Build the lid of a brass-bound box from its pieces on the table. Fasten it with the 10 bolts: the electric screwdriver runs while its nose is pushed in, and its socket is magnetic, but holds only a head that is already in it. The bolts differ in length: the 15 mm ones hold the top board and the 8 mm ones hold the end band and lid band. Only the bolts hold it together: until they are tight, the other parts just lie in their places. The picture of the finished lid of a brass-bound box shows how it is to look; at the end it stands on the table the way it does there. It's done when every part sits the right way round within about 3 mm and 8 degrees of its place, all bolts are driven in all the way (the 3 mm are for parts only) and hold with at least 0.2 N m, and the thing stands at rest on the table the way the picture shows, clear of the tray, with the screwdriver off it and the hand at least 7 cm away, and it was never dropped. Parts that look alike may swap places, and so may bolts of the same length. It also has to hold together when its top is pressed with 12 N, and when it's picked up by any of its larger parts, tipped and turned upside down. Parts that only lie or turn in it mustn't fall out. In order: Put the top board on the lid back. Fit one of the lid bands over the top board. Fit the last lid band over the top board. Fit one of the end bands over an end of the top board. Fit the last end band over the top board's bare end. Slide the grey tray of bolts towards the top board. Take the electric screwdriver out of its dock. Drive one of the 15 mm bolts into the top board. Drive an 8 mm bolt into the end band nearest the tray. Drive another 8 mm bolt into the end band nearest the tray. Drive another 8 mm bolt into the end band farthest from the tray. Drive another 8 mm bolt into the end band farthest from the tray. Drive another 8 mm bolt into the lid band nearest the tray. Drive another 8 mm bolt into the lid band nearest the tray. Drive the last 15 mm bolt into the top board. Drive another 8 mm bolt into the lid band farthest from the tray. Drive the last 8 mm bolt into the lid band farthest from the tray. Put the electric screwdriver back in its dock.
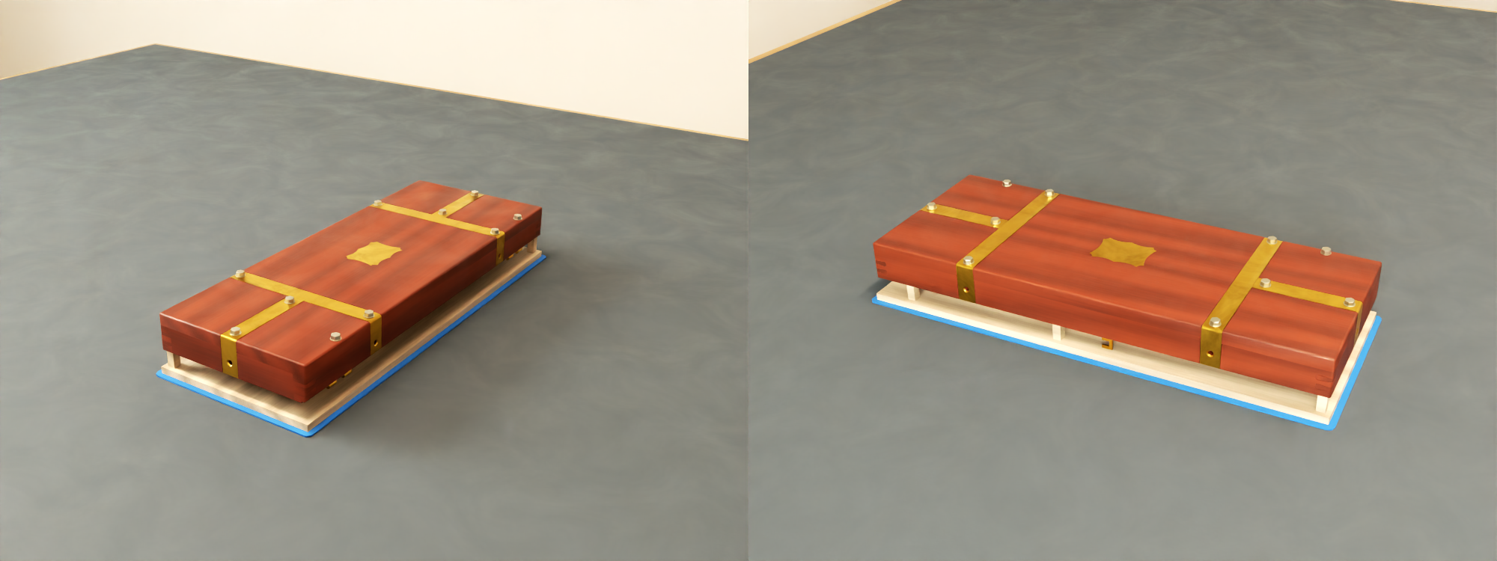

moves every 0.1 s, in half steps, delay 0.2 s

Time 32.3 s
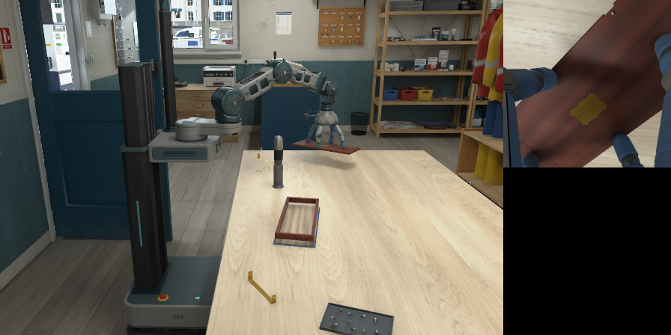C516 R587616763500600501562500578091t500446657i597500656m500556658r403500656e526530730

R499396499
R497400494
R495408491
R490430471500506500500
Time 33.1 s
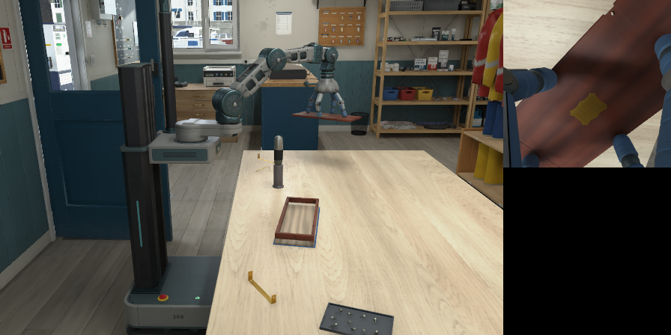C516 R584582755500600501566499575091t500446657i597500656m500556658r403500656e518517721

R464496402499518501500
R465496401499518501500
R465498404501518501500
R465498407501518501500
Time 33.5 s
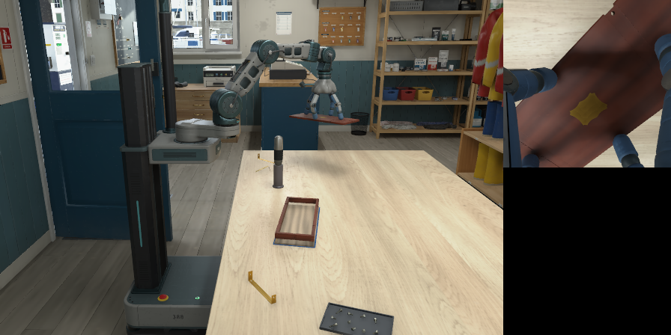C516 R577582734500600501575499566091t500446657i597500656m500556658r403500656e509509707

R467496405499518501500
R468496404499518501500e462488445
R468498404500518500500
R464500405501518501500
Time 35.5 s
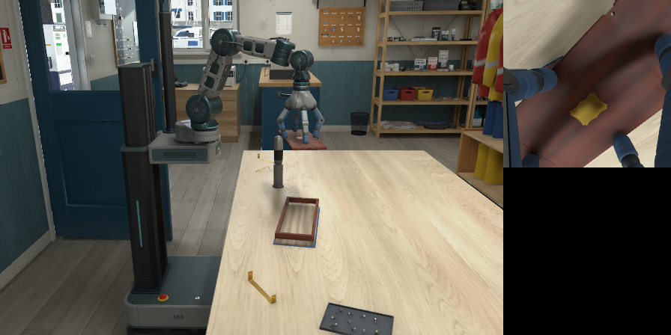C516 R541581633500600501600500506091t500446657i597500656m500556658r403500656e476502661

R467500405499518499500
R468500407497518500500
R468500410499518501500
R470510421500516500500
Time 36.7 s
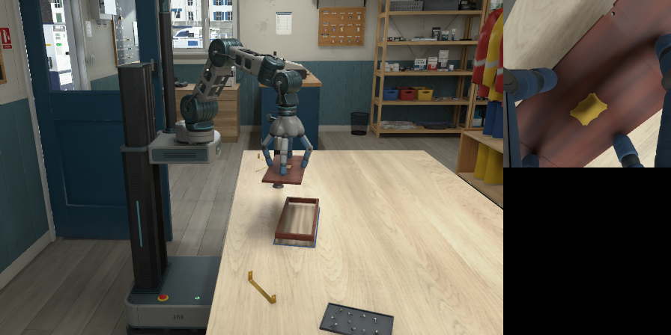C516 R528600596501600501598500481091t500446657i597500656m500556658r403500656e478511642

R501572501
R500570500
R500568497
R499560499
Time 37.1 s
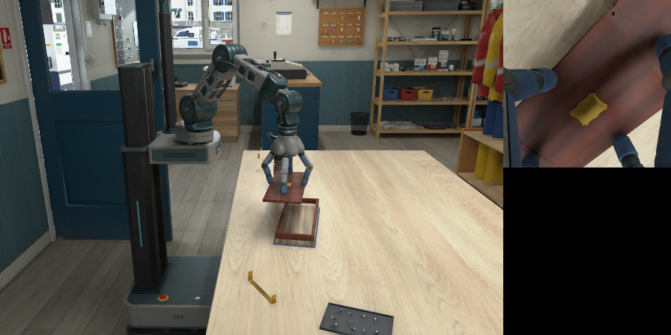C516 R528615596501600501598500481091t500446657i597500656m500556658r403500656e482516638

R497546500
R499526501
hold
R500500500
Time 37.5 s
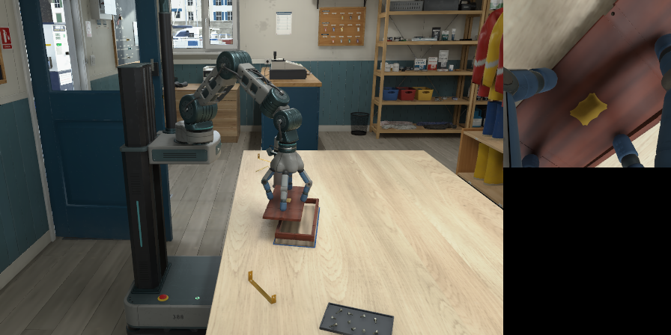C516 R528627596501600501598500481091t500446657i597500656m500556658r403500656e485520636

R500498500
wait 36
R509498492
R519498479
R528498468
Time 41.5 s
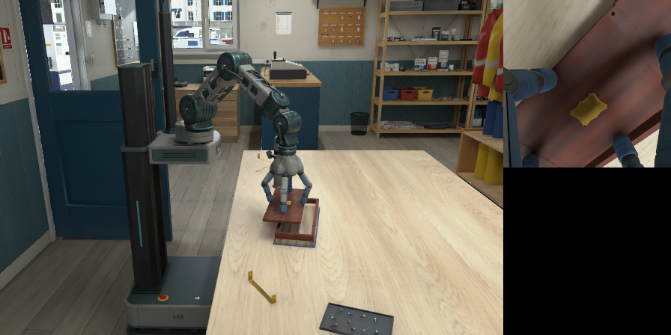C516 R528628596501600501598499481091t500446657i597500656m500556658r403500656e485521635

R531498466
R531500466500502500500
R528502468
R521508478
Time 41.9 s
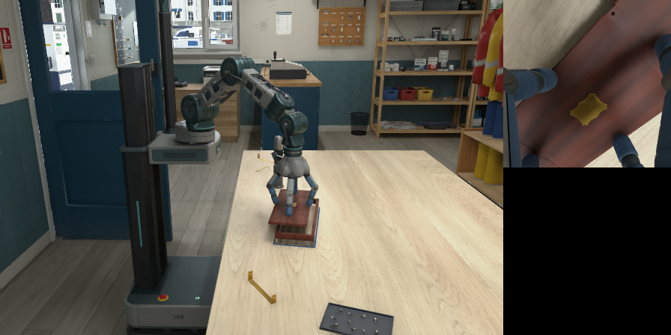C516 R534628590501600501598500481091t500446657i597500656m500556658r403500656e489527632

R507514490
R501516499
R500512500
hold
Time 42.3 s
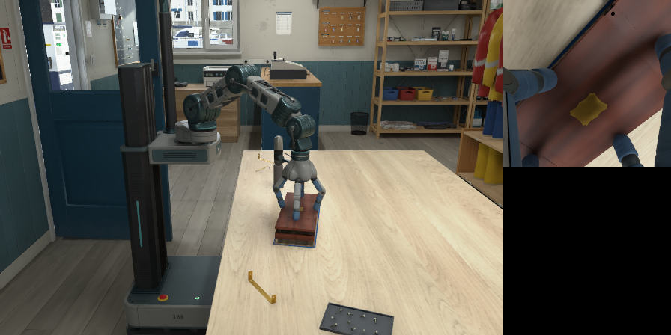C516 R537630586501600501598500481091t500446657i597500656m500556658r403500656e492532630

R499500501
hold
hold
hold
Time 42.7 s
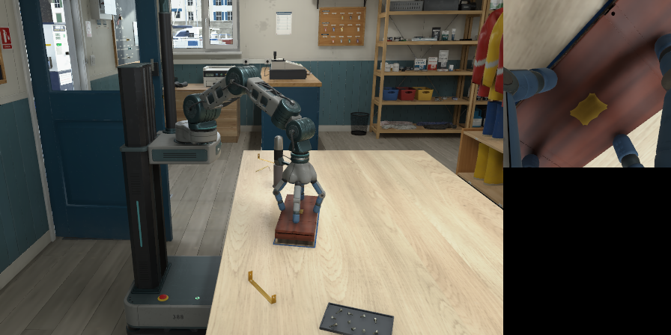C516 R537631586501600501598499481091t500446657i597500656m500556658r403500656e492532630

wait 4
R500500500
R501502501499500501500
hold
R503502503t500488506i522500486m500520507r478500487
R497502500t500478510i521500487r479500487
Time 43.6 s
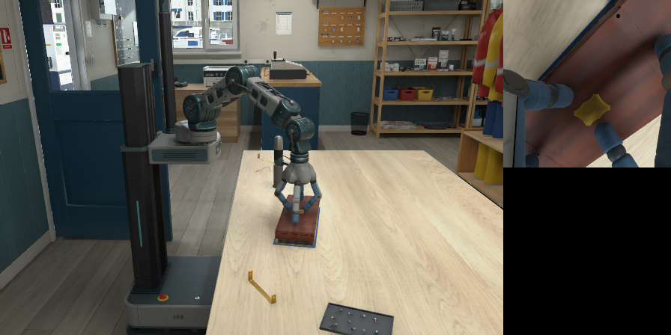C516 R537631586500600501598500481015t500477648i597500656m500511643r403500656e492532631

R500498500i518500489r482500488
Ri509500494r489500491
Ri507500494r493500494
hold
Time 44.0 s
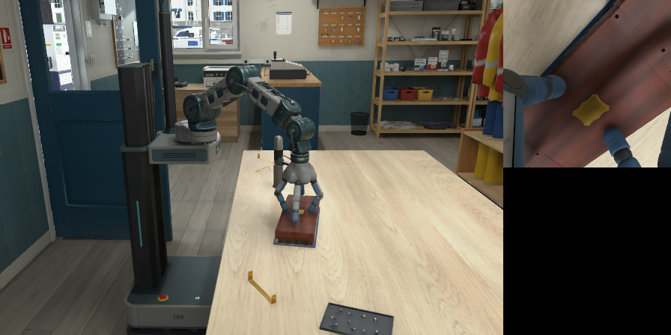C516 R538631586500600500598500481068t500456658i620500642m500543657r380500642e492532631

Rr498500498
hold
Rm500502501
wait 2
R500500500t500489499m500511500
R500496500t500475499m500525499
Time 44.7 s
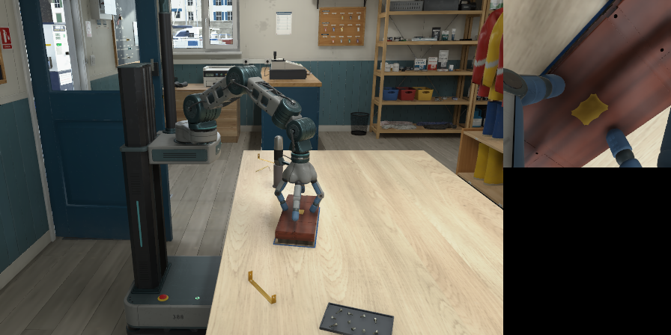C516 R538631586500600500598500481070t500456658i624500638m500545658r376500638e492532631

R500490500t500480500m500527499
R499486499t500491500m500513499
R494486503m500501500
R487482507t500502500m500496500
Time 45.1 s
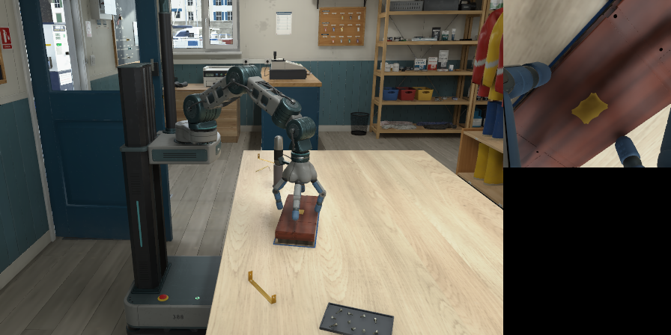C516 R538630586500600500598500481115t500434657i624500638m500568657r376500638e492531631

R476476512t500501500
R461468520
R451462524
R447460525
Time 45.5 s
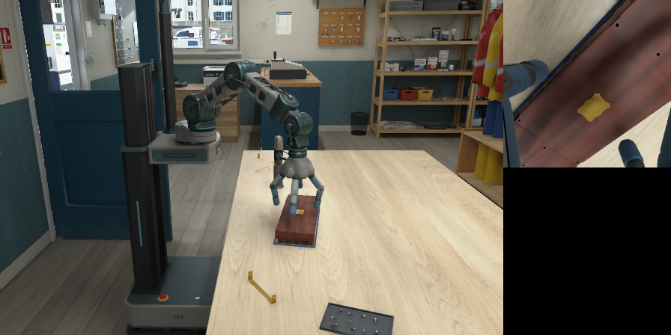C516 R534626588500600500598500481112t500435657i624500638m500566657r376500638e488524633

R452464525
R464474520
R477482510
R490492504
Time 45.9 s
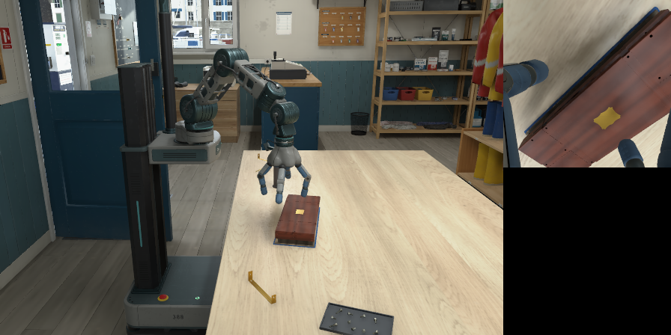C516 R523618593501600500598499481111t500435657i624500638m500565657r376500638e479515638

hold
hold
hold
hold
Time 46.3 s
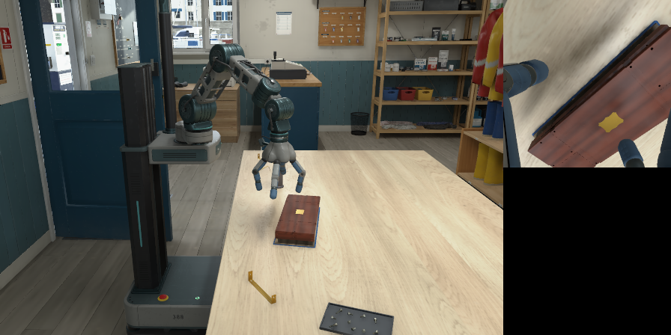C516 R521616594500600500598500481111t500435657i624500638m500565657r376500638e478514638

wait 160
R504502504t500491500m500509500
R514506515496500501500t500487500m500512500
R526512528493500501500
R538518538490500501500
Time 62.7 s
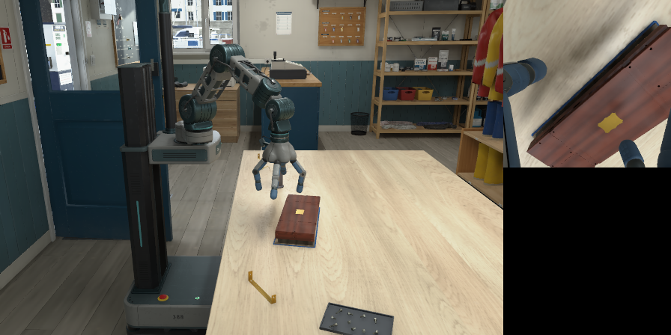C516 R522617595500600500598500480126t500427658i624500638m500572657r376500638e479514639

R542522543489500502500
R544522547489498502500
R544520547489498502500
R542520545489500502500
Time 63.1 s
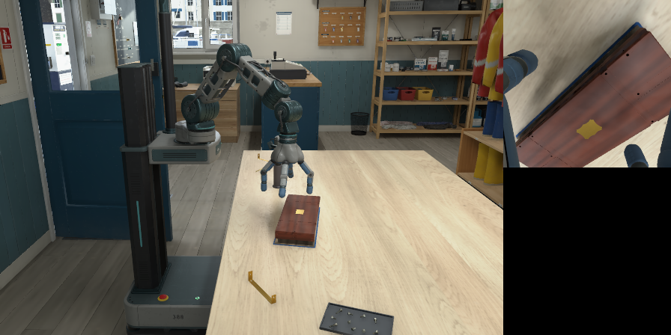C516 R531621603499600492598500481136t500422657i624500638m500577657r376500638e486514645

R544522547489500502500
R545522545489500502500
R540522540490500501500
R527524526493500501500
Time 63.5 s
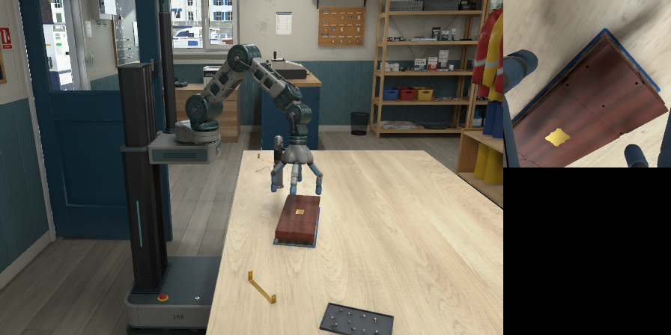C516 R540626613497599484598500481136t500422657i624500638m500577657r376500638e495515652

R515526513
R507524504
R503520500
R500516500
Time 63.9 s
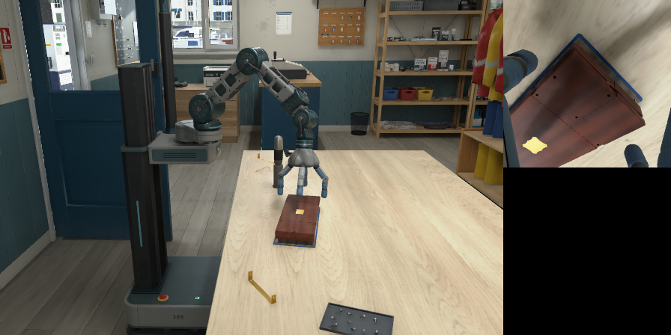C516 R544631617496598481598500481136t500422657i624500638m500577657r376500638e501518655

R499512501
R497512500
R499512499
R501512499
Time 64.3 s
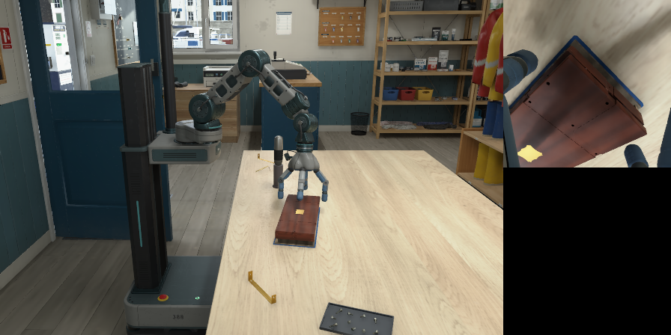C516 R544634617497598481598500481136t500422657i624500638m500577657r376500638e502520654

R503508500
R500504500
hold
hold
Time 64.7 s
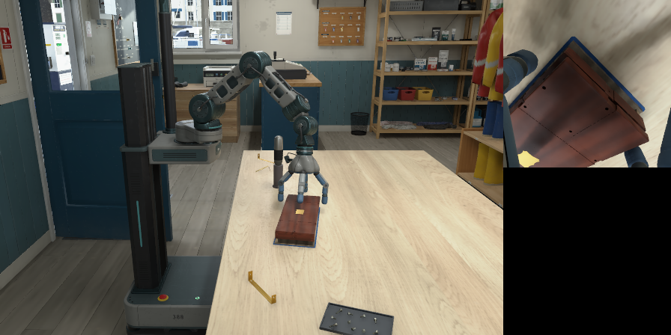C516 R544636616497598481598500481136t500422657i624500638m500577657r376500638e503521654

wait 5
Rt500511500m500488500
Rt500512500m500487500
Rt500512500m500487500
Rt500501500m500497500
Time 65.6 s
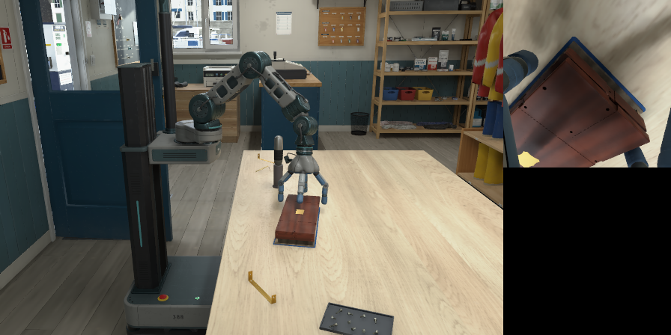C516 R544636616497598481598500481124t500429658i624500638m500571657r376500638e503521653

Rt500504500i498500502m500493500r503500503
Rt500505500i495500504m500492500r505500505
Ri494500506r507500506
Rt500506500i493500505m500492500r507500505
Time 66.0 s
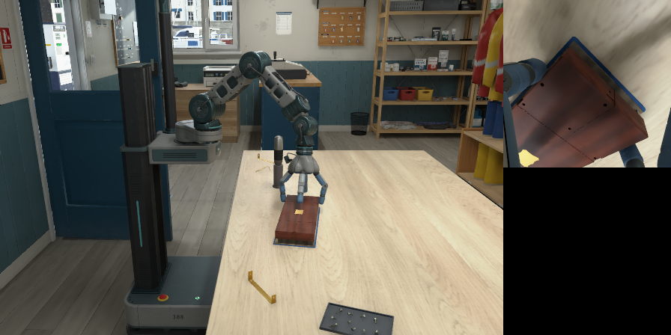C516 R544636616497598481598500481113t500434657i623500639m500565657r377500639e503521653

R501504501500500500500t500506500i493500505m500492500r506500505
Ri494500504r507500505
Rt500506500i493500505r507500505
Ri494500504m500492500r503500502
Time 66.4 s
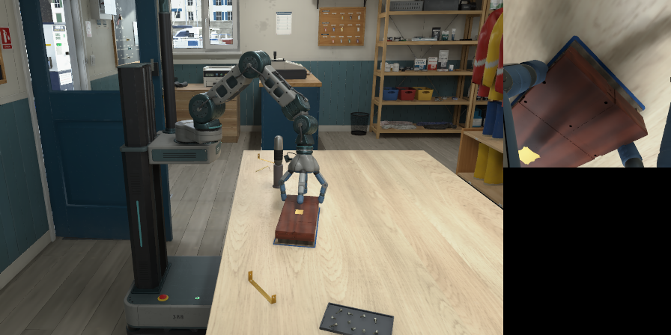C516 R544635616496598481598500482108t500436657i614500646m500563657r385500646e503520654

Ri495500503r503500502
Rt500506501
hold
R500508500m500491501
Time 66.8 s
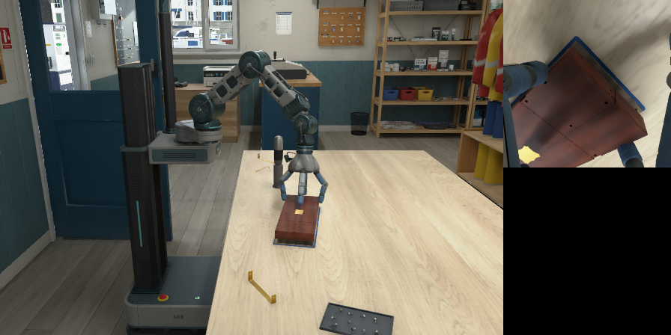C516 R544635616497598480598500482109t500436657i608500650m500563657r390500649e502520654

hold
Rr501500500
hold
Rr501500501
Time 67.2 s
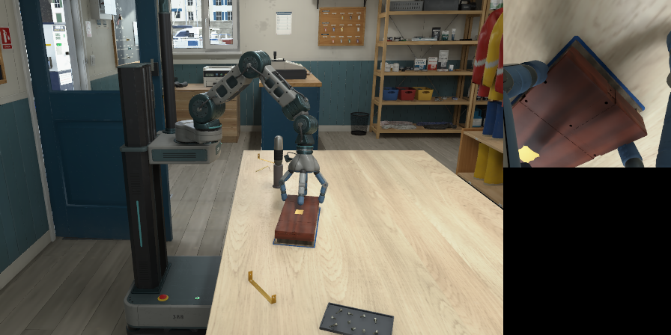C516 R544635616496598480598500482108t500437657i607500651m500564657r392500650e502520654

hold
R499510501
R500514500r499500499
Rm500490500r498500498
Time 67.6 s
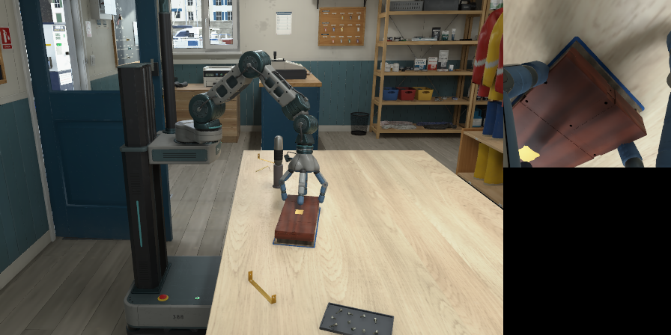C516 R544635617496598480598500482109t500437657i607500651m500564657r393500651e502520654

hold
Rr501500501
hold
Rr502500501
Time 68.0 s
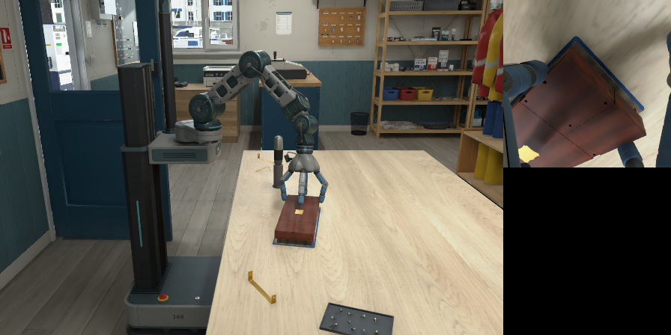C516 R544635616497598480598500482108t500437657i607500651m500563657r391500650e503520654

Rr500500499
Rr499500499
Rr501500500
Rm500492500r501500501
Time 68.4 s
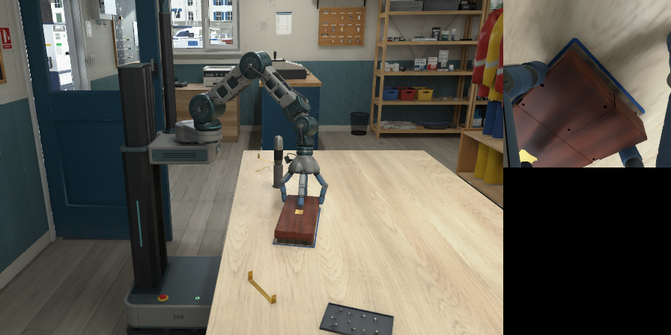C516 R544636617497598481598500481108t500437657i607500651m500564657r393500651e503521654

Rt500502500m500496500
Rt500499500m500501500r499500500
Rt500497500m500503500
Rt500495500m500504500
Rt500487500i506500496m500512500r494500496
Ri511500493r490500492
